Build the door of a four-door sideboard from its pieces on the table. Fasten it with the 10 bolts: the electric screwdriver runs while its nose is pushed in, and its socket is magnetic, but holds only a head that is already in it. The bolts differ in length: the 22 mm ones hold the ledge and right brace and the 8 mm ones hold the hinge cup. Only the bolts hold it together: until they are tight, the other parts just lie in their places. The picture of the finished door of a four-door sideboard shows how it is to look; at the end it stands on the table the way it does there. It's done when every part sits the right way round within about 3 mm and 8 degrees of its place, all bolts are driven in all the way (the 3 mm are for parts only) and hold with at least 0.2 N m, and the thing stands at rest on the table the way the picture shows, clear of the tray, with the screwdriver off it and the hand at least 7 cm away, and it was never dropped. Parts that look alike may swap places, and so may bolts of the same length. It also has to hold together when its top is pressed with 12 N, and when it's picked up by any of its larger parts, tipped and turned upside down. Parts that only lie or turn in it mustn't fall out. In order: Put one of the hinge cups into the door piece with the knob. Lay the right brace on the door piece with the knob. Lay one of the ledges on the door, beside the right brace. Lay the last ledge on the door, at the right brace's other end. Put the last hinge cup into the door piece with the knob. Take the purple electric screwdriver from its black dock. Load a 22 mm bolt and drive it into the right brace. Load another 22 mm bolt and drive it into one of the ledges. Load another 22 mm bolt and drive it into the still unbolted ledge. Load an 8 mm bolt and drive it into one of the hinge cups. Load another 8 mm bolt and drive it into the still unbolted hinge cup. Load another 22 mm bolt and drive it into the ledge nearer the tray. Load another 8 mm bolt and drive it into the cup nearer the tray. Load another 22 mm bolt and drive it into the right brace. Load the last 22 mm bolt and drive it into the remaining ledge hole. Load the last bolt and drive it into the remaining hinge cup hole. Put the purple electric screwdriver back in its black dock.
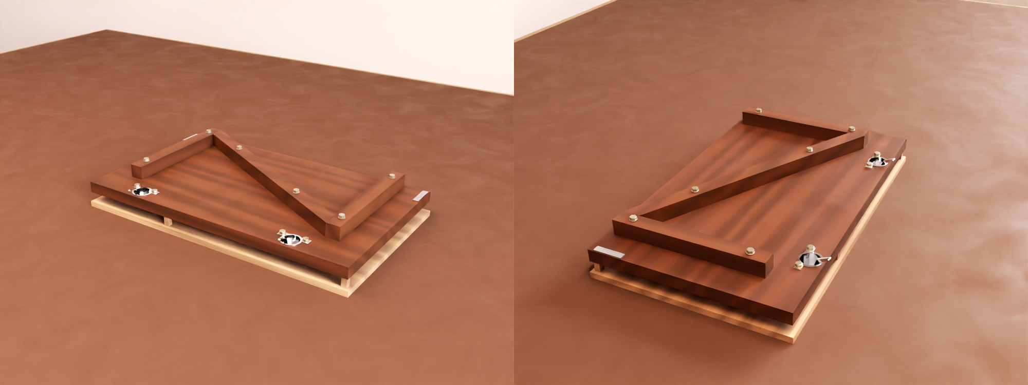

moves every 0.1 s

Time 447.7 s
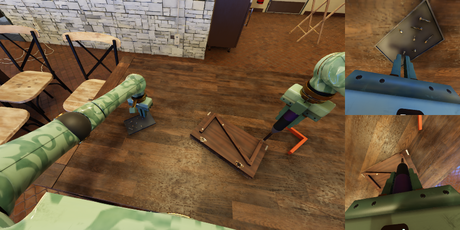C553 R595609322501600499559499420033e620567254 L456659366499600500408499539009e425588300

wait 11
R500499500
R500500500
R501502500
R501503500
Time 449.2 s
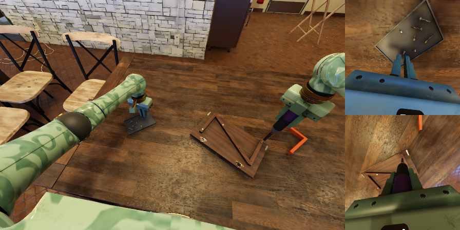C553 R595610322501600499559499420033e620568254 L456659366499600500408499539009e425588300

R501503500
R501502500
hold
R500499500
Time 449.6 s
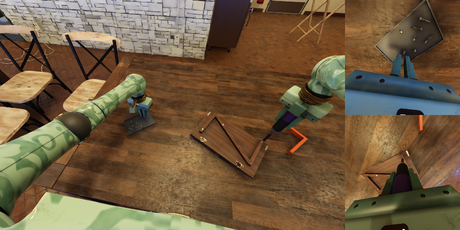C553 R595612323501600499559499420033e619569254 L456659366499600500408499539009e425588300

hold
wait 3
R499500499
R499502498
R499502498
